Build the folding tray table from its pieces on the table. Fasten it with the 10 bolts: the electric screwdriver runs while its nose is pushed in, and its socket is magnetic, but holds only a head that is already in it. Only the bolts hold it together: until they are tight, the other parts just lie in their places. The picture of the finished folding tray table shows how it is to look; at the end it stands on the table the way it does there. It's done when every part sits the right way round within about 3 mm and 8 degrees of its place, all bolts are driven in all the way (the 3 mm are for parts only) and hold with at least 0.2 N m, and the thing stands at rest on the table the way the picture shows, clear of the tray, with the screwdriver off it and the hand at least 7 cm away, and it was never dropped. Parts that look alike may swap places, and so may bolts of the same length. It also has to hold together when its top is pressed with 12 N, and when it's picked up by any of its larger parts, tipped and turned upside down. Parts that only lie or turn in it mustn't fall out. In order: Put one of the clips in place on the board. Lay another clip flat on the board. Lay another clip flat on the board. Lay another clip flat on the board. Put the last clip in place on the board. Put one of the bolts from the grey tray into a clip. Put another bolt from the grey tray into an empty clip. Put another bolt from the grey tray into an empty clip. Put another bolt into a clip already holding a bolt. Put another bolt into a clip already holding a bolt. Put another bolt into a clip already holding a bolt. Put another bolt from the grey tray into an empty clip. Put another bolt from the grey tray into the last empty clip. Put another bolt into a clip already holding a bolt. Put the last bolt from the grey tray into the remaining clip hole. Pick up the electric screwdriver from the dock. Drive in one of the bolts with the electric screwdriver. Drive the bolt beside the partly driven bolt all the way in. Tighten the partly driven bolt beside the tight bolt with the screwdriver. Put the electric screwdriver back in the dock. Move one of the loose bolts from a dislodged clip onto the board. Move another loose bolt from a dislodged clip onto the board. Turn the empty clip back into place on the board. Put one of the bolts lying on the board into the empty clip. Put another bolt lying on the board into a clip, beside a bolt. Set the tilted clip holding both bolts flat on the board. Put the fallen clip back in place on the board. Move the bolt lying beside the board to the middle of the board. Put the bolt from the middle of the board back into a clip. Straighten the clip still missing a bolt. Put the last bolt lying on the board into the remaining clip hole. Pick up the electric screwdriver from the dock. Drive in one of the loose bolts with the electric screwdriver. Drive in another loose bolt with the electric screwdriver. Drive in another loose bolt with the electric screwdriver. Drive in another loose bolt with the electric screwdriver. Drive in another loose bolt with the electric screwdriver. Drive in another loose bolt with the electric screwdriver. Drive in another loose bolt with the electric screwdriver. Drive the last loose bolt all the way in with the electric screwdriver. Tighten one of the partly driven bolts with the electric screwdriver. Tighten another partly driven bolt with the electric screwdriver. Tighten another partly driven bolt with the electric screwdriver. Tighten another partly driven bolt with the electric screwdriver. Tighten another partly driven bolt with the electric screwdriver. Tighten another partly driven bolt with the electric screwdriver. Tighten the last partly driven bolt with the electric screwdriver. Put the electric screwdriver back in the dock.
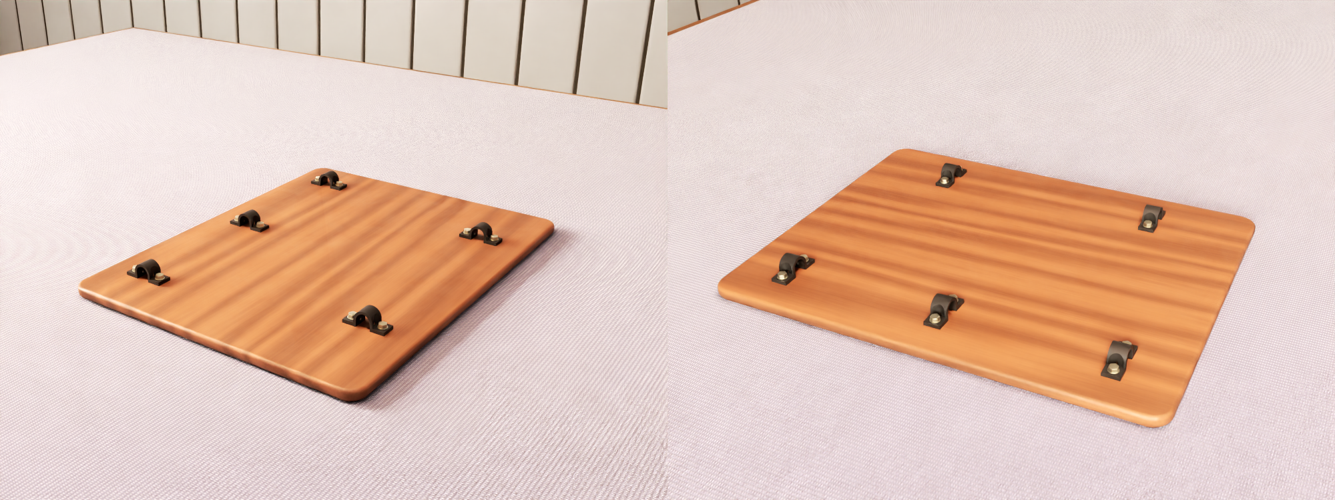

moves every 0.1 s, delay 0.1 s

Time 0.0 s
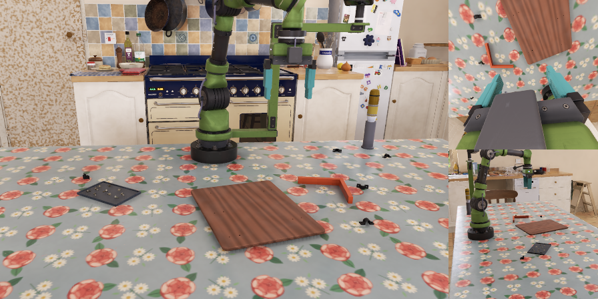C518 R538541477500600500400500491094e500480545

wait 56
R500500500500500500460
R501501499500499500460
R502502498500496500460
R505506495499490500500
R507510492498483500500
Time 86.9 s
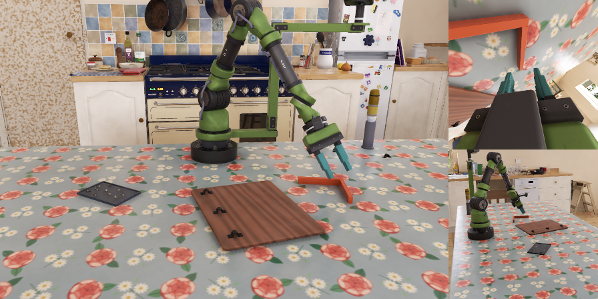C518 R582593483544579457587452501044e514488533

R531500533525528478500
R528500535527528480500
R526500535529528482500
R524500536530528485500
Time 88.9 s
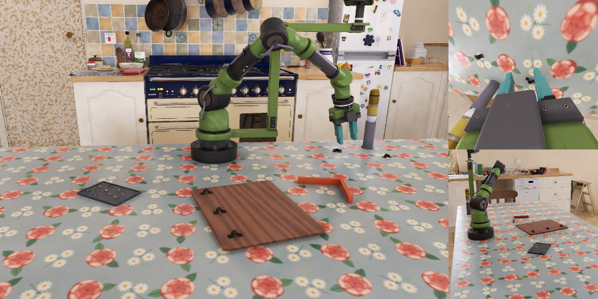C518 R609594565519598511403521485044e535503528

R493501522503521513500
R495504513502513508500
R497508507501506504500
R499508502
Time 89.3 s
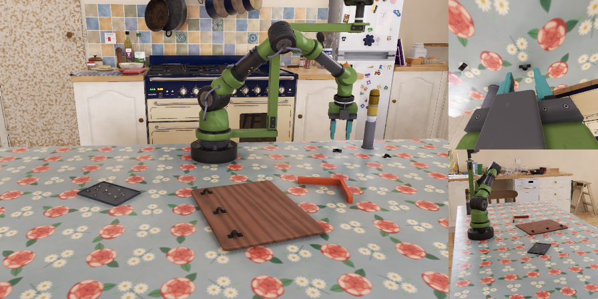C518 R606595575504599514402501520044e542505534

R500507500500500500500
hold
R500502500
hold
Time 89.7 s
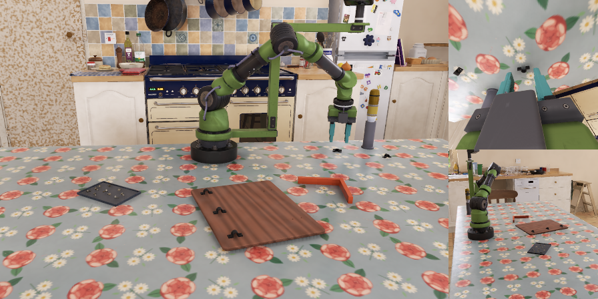C518 R606598575503599514402500520044e543506534

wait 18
R500502501
R500505503500501500500
R500508504
R501509505500501500500
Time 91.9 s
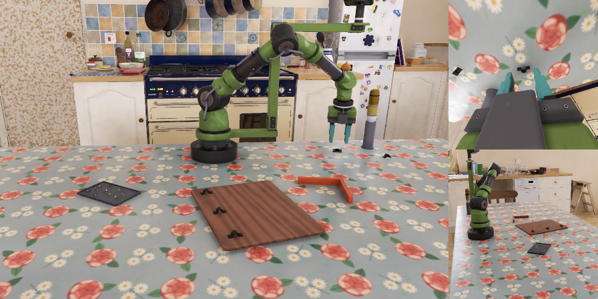C518 R606599576503599514402500521044e543506535

R501510505
R501510504500501500500
R501509504
R501508504500501500500
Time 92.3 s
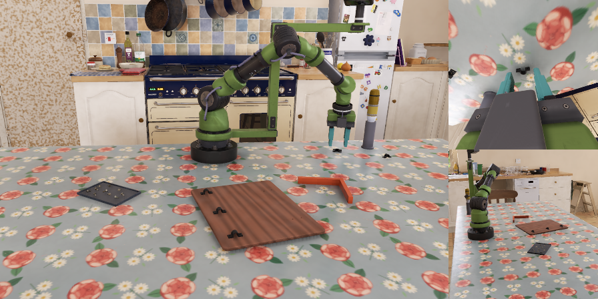C518 R606603578503599513403500522044e546509536

R501507504500501500500
R501506503500501500500
R501504502
R500503501
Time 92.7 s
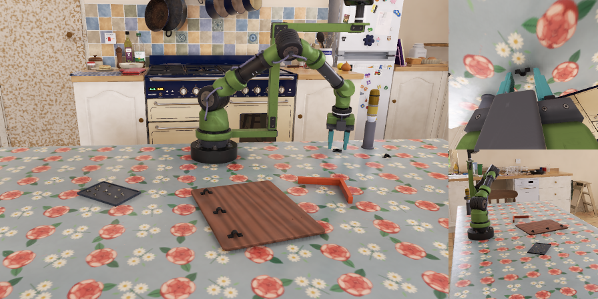C518 R607606579503599513403500523044e547510537

R500502501500500500478
hold
hold
hold
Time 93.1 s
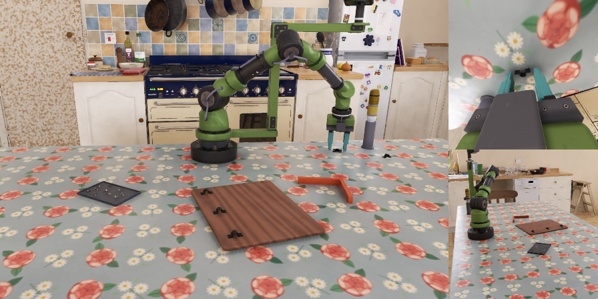C518 R607607580503599513403500524044e548510537

hold
hold
hold
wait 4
Re496479535
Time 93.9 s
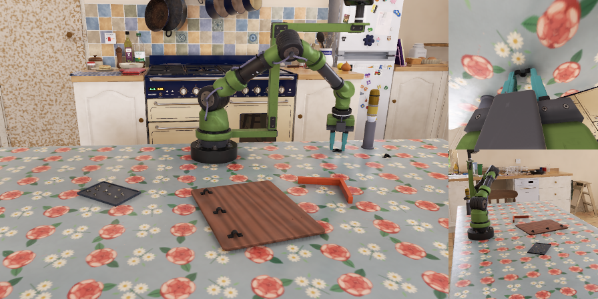C518 R607607580503599513403500524032e548510537

hold
hold
hold
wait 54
R500497500
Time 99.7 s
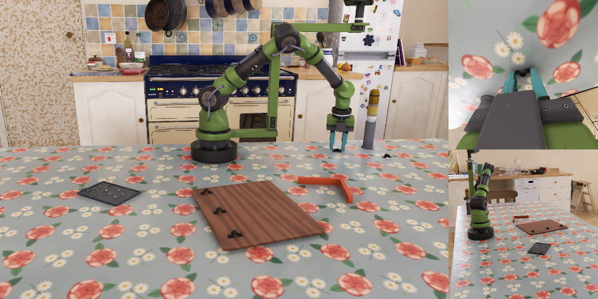C518 R607607580503599513403500523032e547505546

R500492500e497498496
R501482500
R501473499500501500500
R502472495502503498500
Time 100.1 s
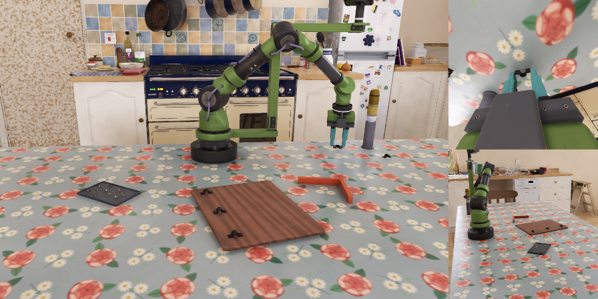C518 R607601580504599513403500524032e546504545

R503478490504506495500
R505488480508511491500
R506494470511516487500
R507497459514522483500
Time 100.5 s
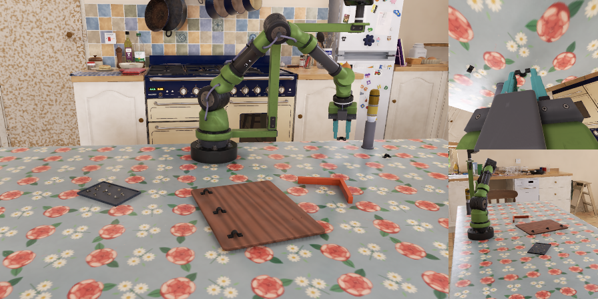C518 R609593571519596522408509539032e535497538

R506496452515525480500
R504496447515526480500
R502497445514526481500
R500498444513525482500
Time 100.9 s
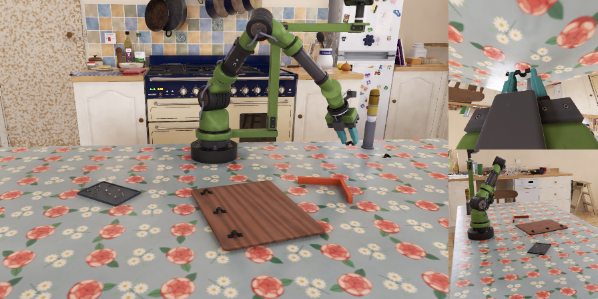C518 R610592553550582527430520569032e524496527

R497498443512525482500
R493497444511525484500
R489496445510524485500e461523466
R486497445509523486500
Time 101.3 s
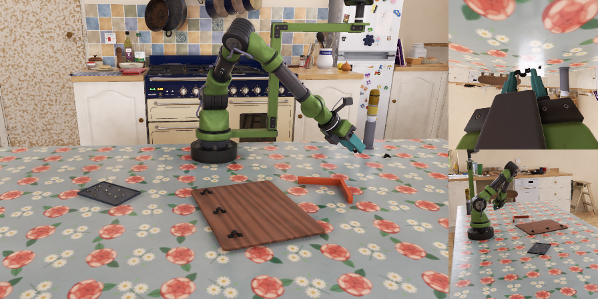C518 R608591529577562516466519592032e508504508

R484498446508523487500
R481499447507523489500
R477499448506523491500e467516489
R474498449505523492500
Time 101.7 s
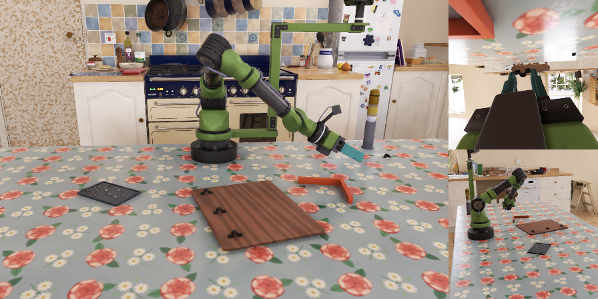C518 R600590506588546494501511599032e491514498

R472498451505523493500
R470499453505523494500e476504500
R467500454504523496500
R464500454503524497500
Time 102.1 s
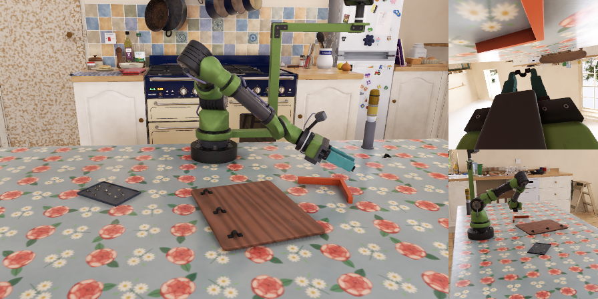C518 R585589483585539464539501592032e477517497

R462500455504524498500
R459500457504524500500
R456500459503525501500
R453501462503526502500e497484511
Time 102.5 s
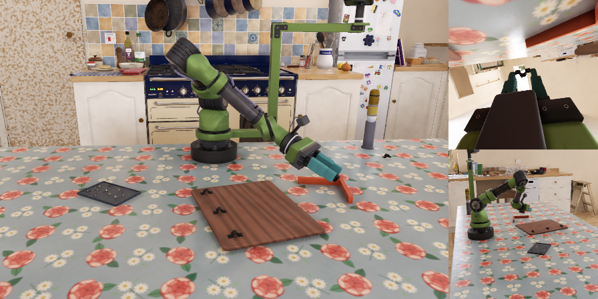C518 R567589465567540438569496572032e470515500

R452503465503527503500
R453502470503526504500
R456501476503524505500
R465504482502519504500
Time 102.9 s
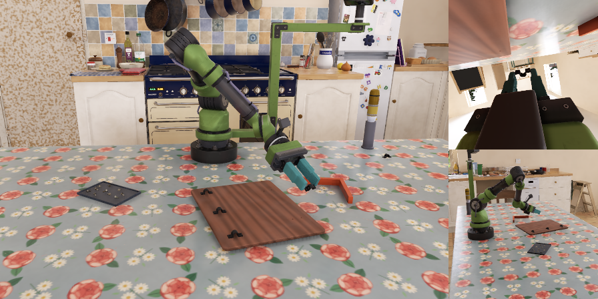C518 R547590453538546420591498542032e470508505

R477508488501513503500
R487517494501507502500
R494524498
R499522500
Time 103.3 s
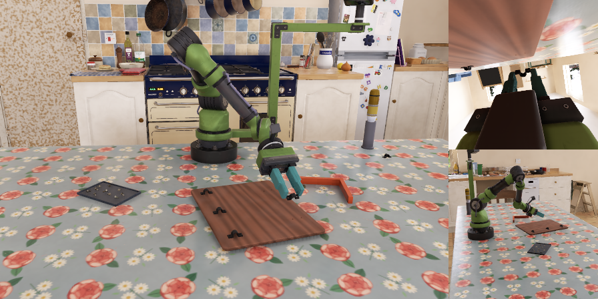C518 R540597449527548417595500530032e472512502

R500515500500500500500
R500507500
hold
hold
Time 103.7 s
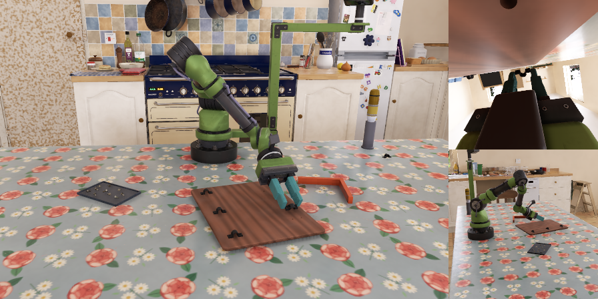C518 R540601449527549417595500530032e472515499

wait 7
R500500498
R501501496
R502501495
R503501495
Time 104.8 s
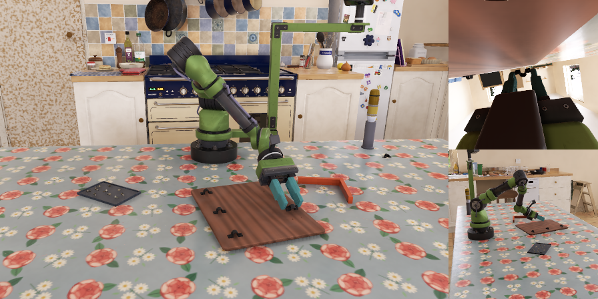C518 R540601448527548417595500530032e472516499

R502502495
R502502494
R502501494
R502501495
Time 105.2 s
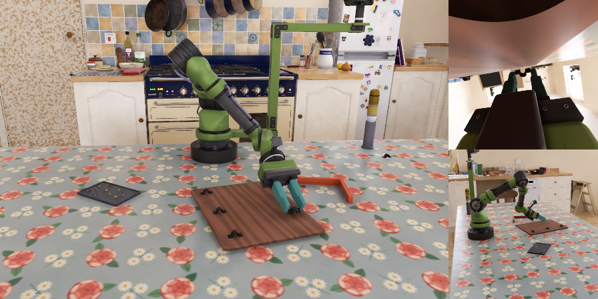C518 R541601446527549417595500530032e473517498

R502501495
R502501494
R502501495
R502502495
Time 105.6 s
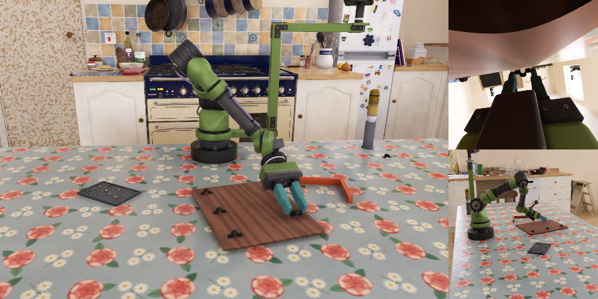C518 R542602443527549417595500530032e473518498

R501502496
R501501497
R501501499
R500502500
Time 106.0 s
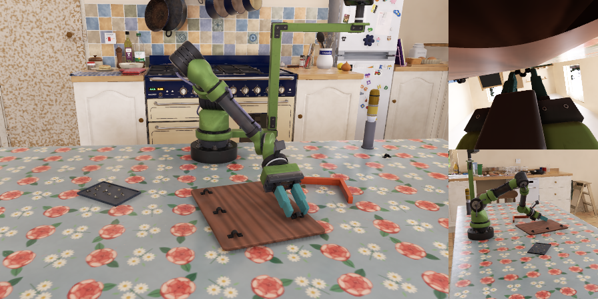C518 R543603442527549417595500531032e474518497

R500502500
R500502500
R500502500
R500502500
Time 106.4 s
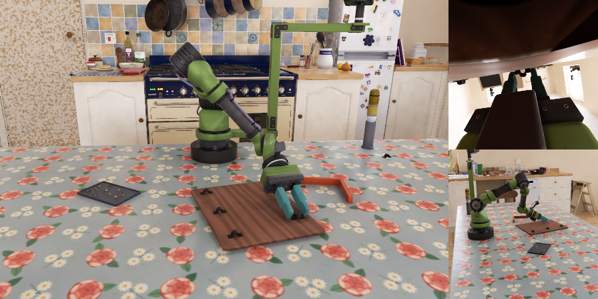C518 R543603442527548417595500531032e474519497

R500503500
R500503500501500500514
R500500500500500500512
hold
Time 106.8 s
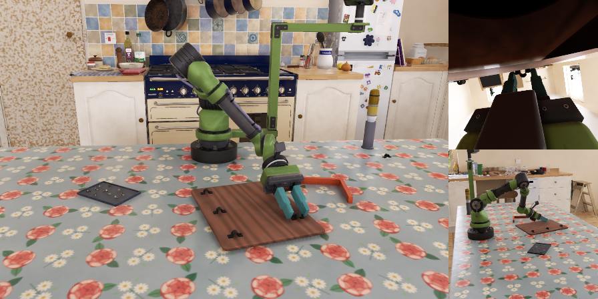C518 R543603442527548416595500530032e474519497

hold
hold
hold
hold
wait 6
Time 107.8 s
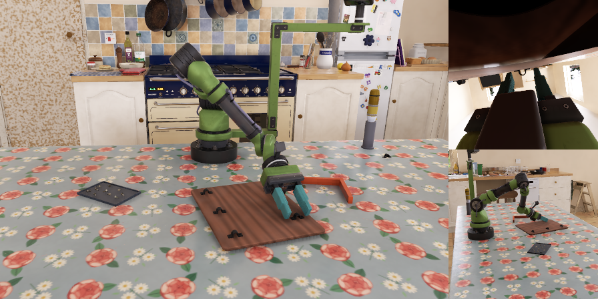C518 R543603442527548416595500530044e474519497

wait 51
R500499500
R500496500
R500490500
R500480500
R502473501
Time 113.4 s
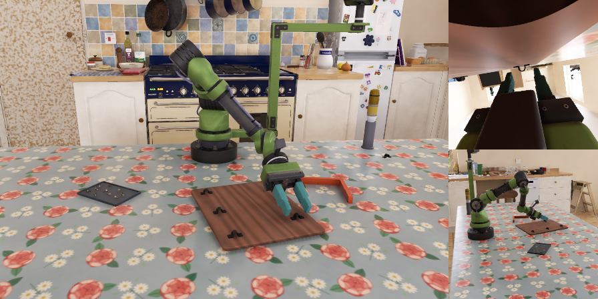C518 R543600442527548416595500530044e474518498

R505475505501498501500
R511481509502496501500
R521489515502493502500
R531496522503490502500
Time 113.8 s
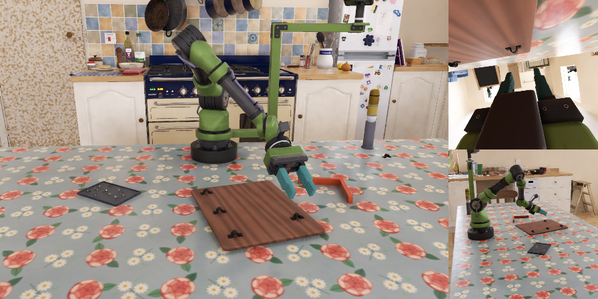C518 R548590446530550419593501536044e476507504

R538500531504486503500
R542500536504484504500
R544501539504484505500
R544502539504484505500
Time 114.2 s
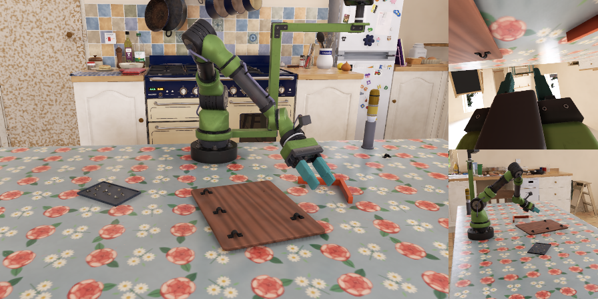C518 R565590460544557430583504555044e484504506

R542501539505483504500
R540500539504483504500
R540500539504483505500
R540501540504483505500
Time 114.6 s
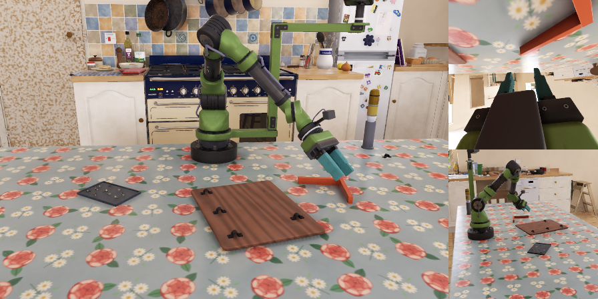C518 R583591476555564446567505574044e494501508

R540500540503483505500
R539500541503483505500e526498508
R538500541503483505500
R537500542503483505500
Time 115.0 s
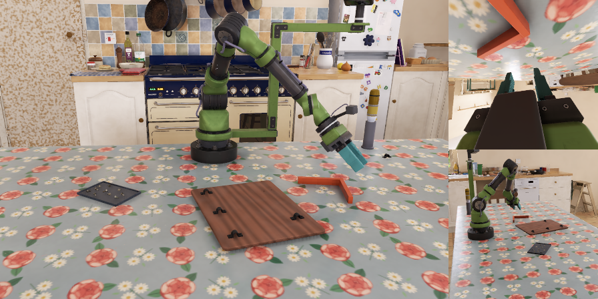C518 R598591491561570462549505587044e503500510

R536500542502484504500
R535500543502484504500
R533501544502484505500e528502514
R533501545502484505500
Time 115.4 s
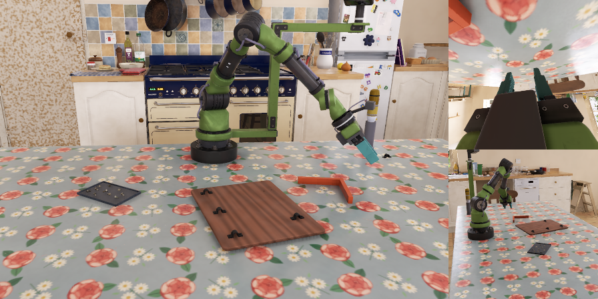C518 R615591511563576481524505597044e519499518

R532502547502484504500
R531502547501485504500
R530501547501485504500
R529501547501485504500
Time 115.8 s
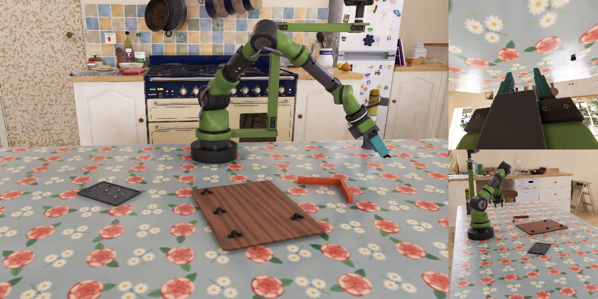C518 R628592529560580495504503600044e527504518

R528501547501485504500
R527501546501486504500
R524500545501487504500
R520500543500489503500
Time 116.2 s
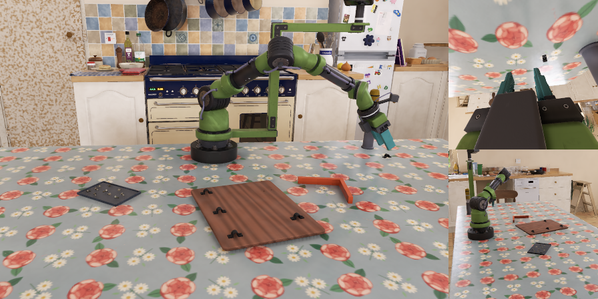C518 R641592551554584510481501598044e542518519

R516501536500491502500
R512503526501493501500
R507507514
R503511506500498500500
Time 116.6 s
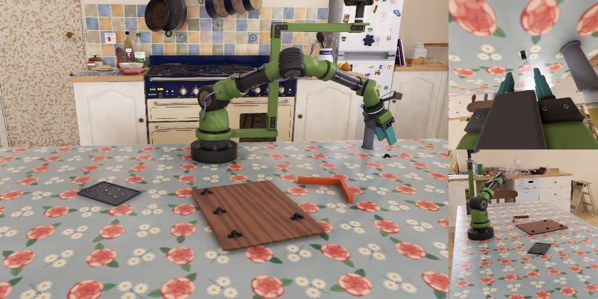C518 R646594562551585516471500596044e549524524

R501511501
R500509500
hold
hold
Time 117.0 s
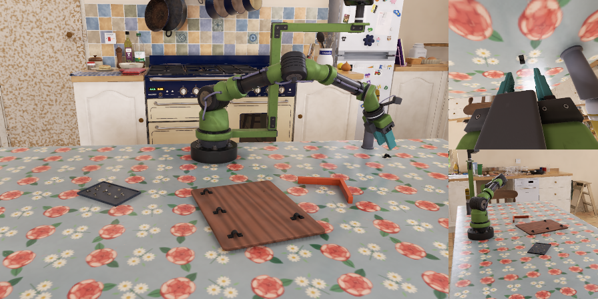C518 R647598563550585516470500595044e550525524

hold
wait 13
R501502500
R502504500
R503505501
